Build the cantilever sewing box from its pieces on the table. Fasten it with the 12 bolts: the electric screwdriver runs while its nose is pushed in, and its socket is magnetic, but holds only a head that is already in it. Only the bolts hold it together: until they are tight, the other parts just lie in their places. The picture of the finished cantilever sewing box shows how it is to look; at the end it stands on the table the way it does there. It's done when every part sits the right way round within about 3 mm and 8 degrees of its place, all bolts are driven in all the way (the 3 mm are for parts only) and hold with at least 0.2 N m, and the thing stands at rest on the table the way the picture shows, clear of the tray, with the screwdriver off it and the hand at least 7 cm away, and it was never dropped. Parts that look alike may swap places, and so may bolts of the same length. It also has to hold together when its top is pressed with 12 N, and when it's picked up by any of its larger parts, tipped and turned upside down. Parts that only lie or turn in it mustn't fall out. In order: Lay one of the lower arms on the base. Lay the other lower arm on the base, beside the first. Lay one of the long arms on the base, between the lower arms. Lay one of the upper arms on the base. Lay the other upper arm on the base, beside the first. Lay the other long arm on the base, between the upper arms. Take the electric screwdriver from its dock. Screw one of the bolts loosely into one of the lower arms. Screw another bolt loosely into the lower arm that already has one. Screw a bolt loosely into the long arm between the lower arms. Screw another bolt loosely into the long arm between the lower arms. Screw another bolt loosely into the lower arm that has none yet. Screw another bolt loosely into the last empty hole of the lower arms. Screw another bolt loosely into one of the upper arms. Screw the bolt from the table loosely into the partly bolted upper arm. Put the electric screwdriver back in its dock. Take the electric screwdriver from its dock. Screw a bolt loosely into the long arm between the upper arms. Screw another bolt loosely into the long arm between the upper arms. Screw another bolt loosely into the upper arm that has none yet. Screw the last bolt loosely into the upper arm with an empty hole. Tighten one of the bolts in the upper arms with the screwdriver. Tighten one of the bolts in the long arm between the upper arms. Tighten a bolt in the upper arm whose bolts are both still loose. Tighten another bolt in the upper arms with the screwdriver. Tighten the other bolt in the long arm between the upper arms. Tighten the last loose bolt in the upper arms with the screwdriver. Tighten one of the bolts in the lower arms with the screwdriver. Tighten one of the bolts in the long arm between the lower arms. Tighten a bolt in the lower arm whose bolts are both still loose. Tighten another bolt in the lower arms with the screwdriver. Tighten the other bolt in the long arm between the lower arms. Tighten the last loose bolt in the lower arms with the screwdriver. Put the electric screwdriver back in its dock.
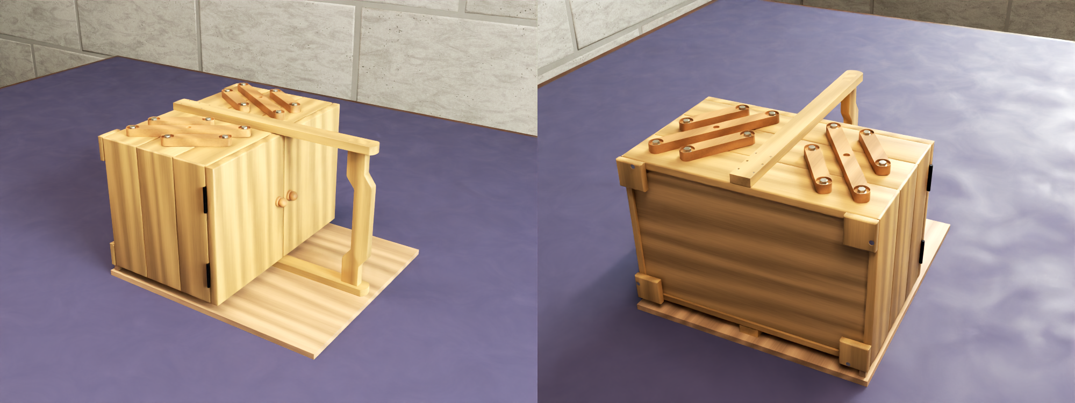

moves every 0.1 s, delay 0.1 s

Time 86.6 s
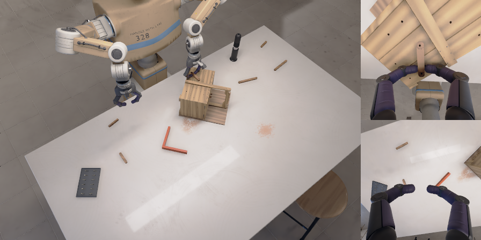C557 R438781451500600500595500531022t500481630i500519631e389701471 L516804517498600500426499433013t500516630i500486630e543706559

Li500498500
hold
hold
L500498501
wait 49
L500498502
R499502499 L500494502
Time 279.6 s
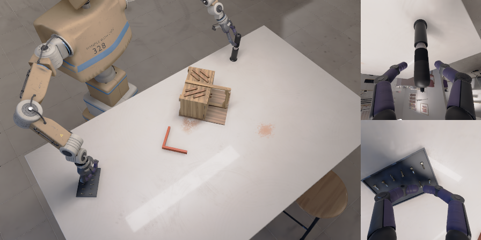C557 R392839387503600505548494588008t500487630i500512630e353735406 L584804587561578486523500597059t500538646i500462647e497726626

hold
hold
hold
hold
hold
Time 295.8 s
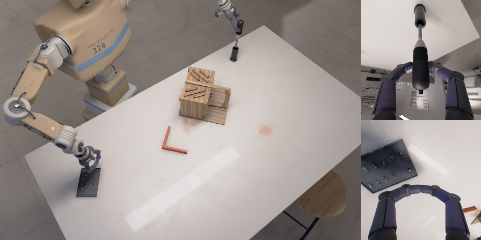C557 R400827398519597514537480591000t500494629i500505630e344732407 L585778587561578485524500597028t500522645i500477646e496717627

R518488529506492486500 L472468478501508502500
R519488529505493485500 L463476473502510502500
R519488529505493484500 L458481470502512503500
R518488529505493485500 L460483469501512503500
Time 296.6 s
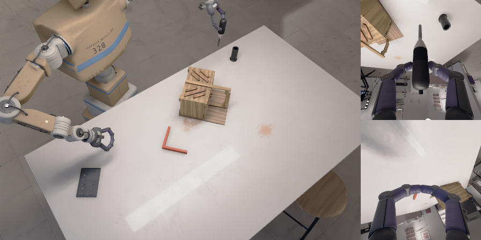C557 R421817426556576533501460591000t500494629i500505630e333735410 L551758561548583470555498584028t500522645i500477646e491703627

R518488530503494483500 L459484470500513502500e495483492
R517488531503495484500e505503499 L460483469500513502500
R518488531502496483500 L460483467500513502500
R518489530501496483500 L460486468500513502500
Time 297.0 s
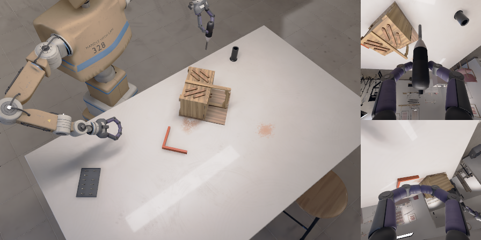C557 R429812437568562540485458590000t500494629i500505630e333736410 L536752548541583463568498573028t500522645i500477646e490697625

R518489531501496483500 L459489468499513502500e497489485
R518489530501497483500e517511496 L458490468499513501500
R518489531501497483500 L456491467499513501500
R517489529501497483500 L458492466499513501500
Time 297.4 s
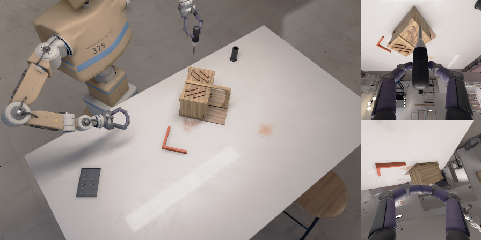C557 R439806452579541545469464588000t500494629i500505630e341741409 L515748532531584455582500557028t500522645i500477646e488691617

R517489530501498483500t500502499i500496499 L458493466499513501500
R518488530500499483500i500495497 L459494468498513501500
R519488532500499483500 L459494469498513500500
R519489532500499483500t500503498 L459493470497512500500
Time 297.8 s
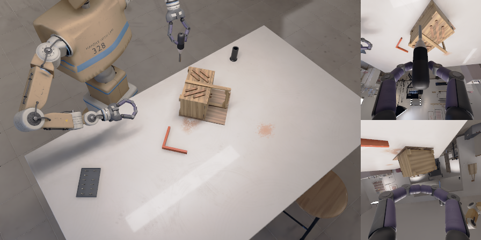C557 R448801465586520548458473587000t500493630i500505631e351751409 L497746517522583449591501540028t500522645i500477646e488687606

R520489533500500482500 L457493468497512500500
R520489533500501482500 L458494468497513500500
R519488532500501483500e531530517 L459495468497513499500
R519489531500501484500i500495497 L459496468497512499500
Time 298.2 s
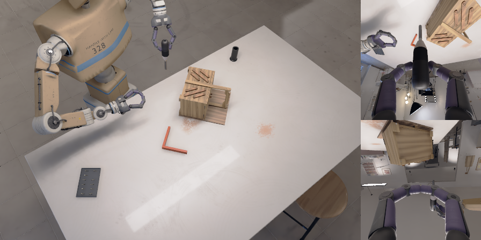C557 R457795479588497548452486587000t500494630i500505631e364765415 L478744502512581442597501522028t500522645i500477646e486684594

R516490527500501486500t500504498i500494496 L462498471497511499500e493496472
R514492523500502488500i500493496 L467503475497510499500
R510494517500502491500t500505497i500492495 L476507482497507500500
R506495511500501494500 L489509493
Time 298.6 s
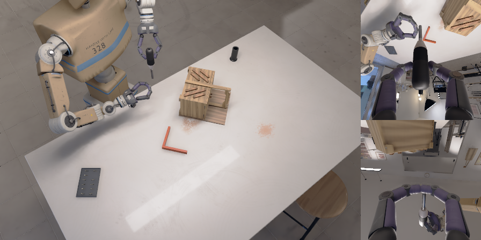C557 R464792488587481546452495588000t500494630i500505631e372775423 L463746490505579438600500509028t500522645i500477646e483683582

R503497507t500506496i500491494 L497508500
R501498504500500499500i500490493
L499499502
hold
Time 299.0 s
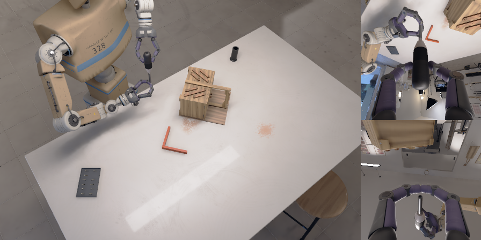C557 R465791490586479546452496588000t500494630i500505631e374776424 L463748490504578438600501508028t500522645i500477646e484685581

hold
hold
hold
hold
hold
hold
hold
hold
hold
Li500541477
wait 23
L499498502500498500500
L499498502500495500500
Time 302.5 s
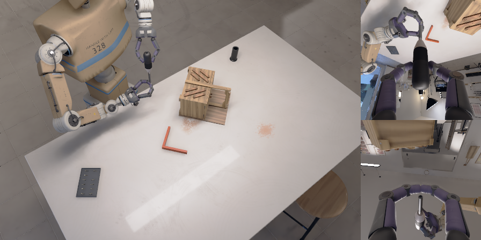C557 R465791490586479546452496588000t500494630i500505631e374776424 L463748490505578438600501509028t500522645i500477646e484684581

L499499502500489500500
L500499502501482500500
L499498501500481500500
L499498501499485500500e484490488
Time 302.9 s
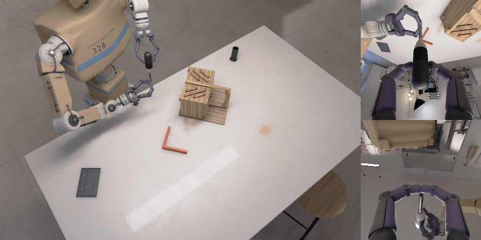C557 R465791490586479546452496588000t500494630i500505631e374776424 L463748490519579441595501531028t500522645i500477646e478681576

L499498502500490500500
L500498502500496500500
L500498502
hold
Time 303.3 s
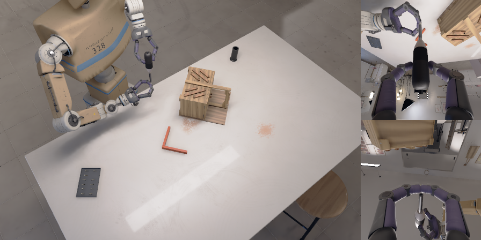C557 R465791489586479546452496588000t500494630i500505631e374776424 L464748491524578443592501540028t500522645i500477646e475679574

hold
hold
hold
hold
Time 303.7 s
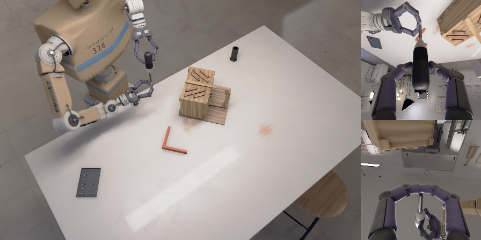C557 R465791490586479546452496588000t500494630i500505631e374776424 L464748491524578443592501539028t500522645i500477646e475679574

hold
hold
hold
hold
hold
hold
hold
hold
hold
hold
hold
hold
hold
hold
Lt500472488
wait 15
L500500501
L500502501
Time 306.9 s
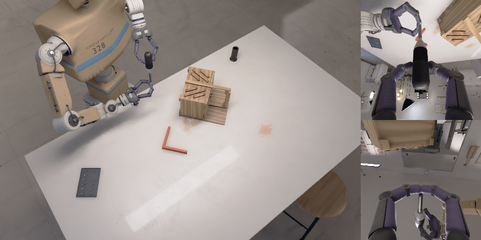C557 R465791490586479546452496588000t500494630i500505631e374776424 L464749491524578443592501539028t500522645i500477646e475679574

L499502502
L499502502
L499502502
L499502502
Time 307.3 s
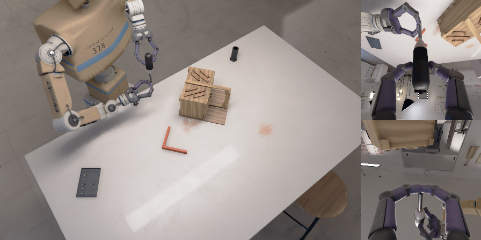C557 R465791490586479546452496588000t500494630i500505631e374776424 L464751491524578443592501540028t500522645i500477646e476680574

L499501502
L499501501
L498500501
Ri500490494 L498499502
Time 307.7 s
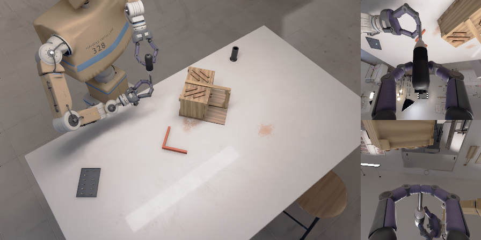C557 R465791490586479546452496588000t500494630i500505631e374776424 L464752490524578443592501539028t500522645i500477646e476680573

Rt500503498i500494496
Ri500495497 L499498501
hold
L498498501
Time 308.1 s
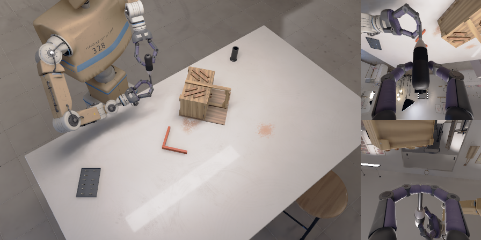C557 R465791489586479546452496588000t500494629i500504630e374776424 L464752490524578443592501539028t500522645i500477646e476680573

hold
L499499502
hold
L500499502
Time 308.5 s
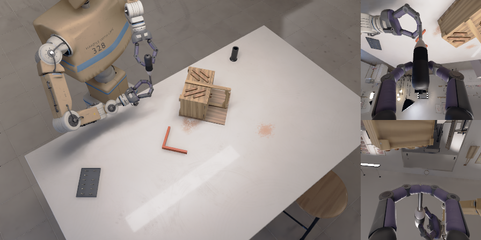C557 R465791489586479546452496588000t500494629i500504630e374776424 L463752490524578443592501539028t500522645i500477646e476680572

hold
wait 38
L500499502
Rt500501500i500498499 L500500502
Rt500499500i500501500
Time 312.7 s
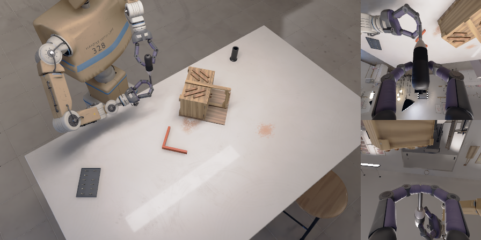C557 R465791489586479546452496588000t500494629i500504630e374776424 L464752490524578443592501539028t500522645i500477646e476680573

Rt500497500i500502500 L499499501
Rt500495500i500504500
Rt500491501i500509500
Rt500491501i500510500
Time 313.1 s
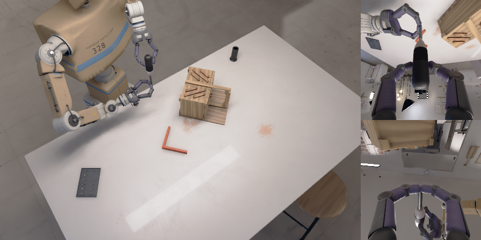C557 R465791489586479546452496588000t500491629i500507631e374776424 L464752490524578443592501539028t500522645i500477646e476680572

Rt500492501i500507500
R500499501499500500500t500497500i500502500 Lt500472487
Rt500502500
hold
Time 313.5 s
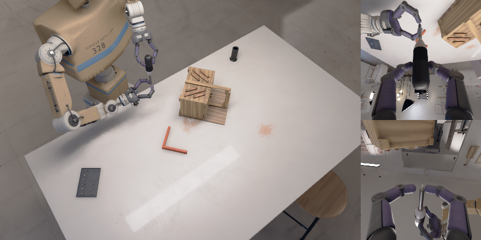C557 R465791489586479546452496588016t500482630i500515631e374776424 L464753490524578443592501539028t500522645i500477646e476680572

R496500500 L501497503
R491501497t500502500i500499500 L502496504
R484504489500500502500t500501499i500498499 L505495505
R476507480500499506500t500503498i500495498 L508495506
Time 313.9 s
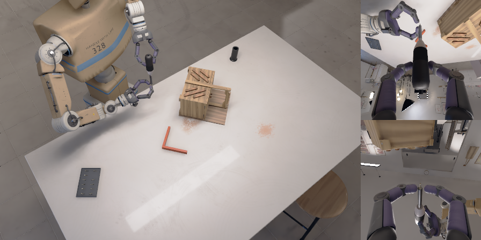C557 R462792488586479546452496588012t500486630i500514630e370775423 L464752491524578443592501539028t500522645i500477646e477680574

R472509472500499512500t500505497i500491496e472474477 L512495508
R470510465500498518500t500506497i500491495 L517494510
R472510462500498521500t500505498i500493497 L521493512
R473511460500499522500t500498503i500505504 L524492514500499500500
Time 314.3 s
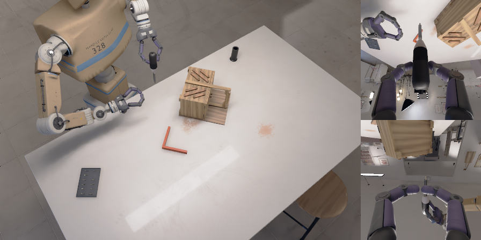C557 R450797474588498548453486587000t500491627i500506626e355760412 L471751494524578443592501539028t500522645i500477646e481682580

R473512460500500523500 L525492515
R472512461500501523500i500506503 L525492515
R472512460500501522500i500503501 L526492515e508504522
R471512458500502523500t500499500 L526493516
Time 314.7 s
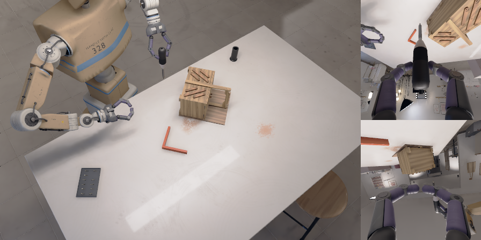C557 R437804457585526546461470587006t500488630i500511630e338744410 L482748500524579443592501540028t500522645i500477646e486684590

R471513458499503523500 L526494517
R472512459498504523500 L526495517
R473512459498505523500 L527496516500499500500
R474512458498505523500 L527497516
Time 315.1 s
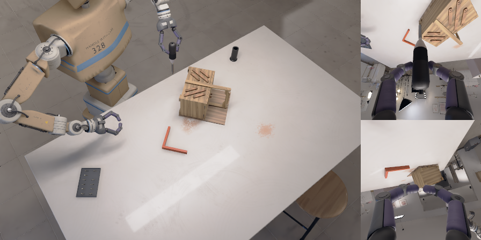C557 R426810441575550543475461589007t500488630i500512631e329737412 L493746505524579443592501540028t500522645i500477646e488687598

R474511458498506522500 L527499515
R474510459497507522500 L526501515
R473511460496507522500 L525503515
R473512459495508522500 L526504515500499499500e503508512
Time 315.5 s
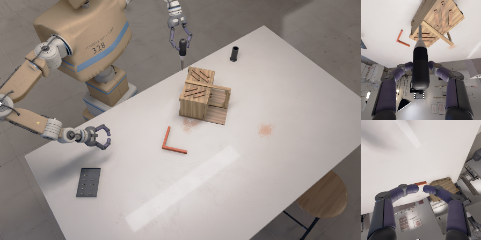C557 R411817420556575534500459591007t500488630i500512631e326734413 L506747512524579443591502540028t500522645i500477646e492692607

R474512459495508521500 L526505515
R473512460494509521500 L525505515
R473513461493510521500e522497492 L524505515
R474514461493510520500 L523506515500499500500
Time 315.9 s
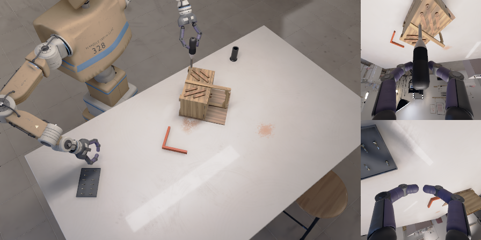C557 R398823402534591522524469592007t500488630i500512631e331733411 L518750517524579443591501541028t500522645i500477646e493696612

R474514461492510520500 L521506513
R473514461491510520500e530501492 L518508511
R478517468492508516500 L513508508
R486523479494505510500 L506509506
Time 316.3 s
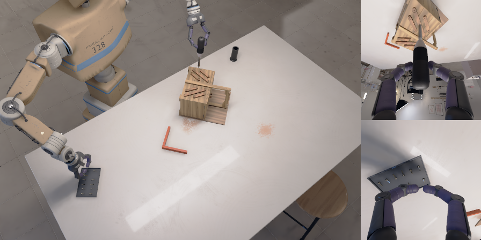C557 R386829387512599511542485589007t500488630i500512631e339734408 L526754522525579444591501541028t500522645i500477646e494699614

R492524490496503506500 L501507504
R497517497 L500504503
R499509500 L499502503
L499501502
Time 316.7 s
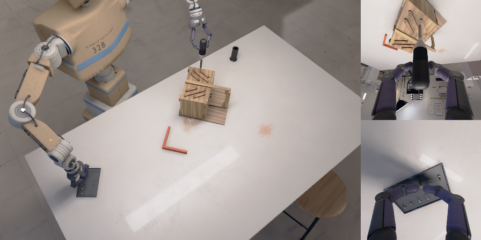C557 R382839381503600506548494588007t500488630i500512631e347737407 L528758523525579444591501542028t500522645i500477646e495701615

L499501502
L499501501
L499500502
L499499502
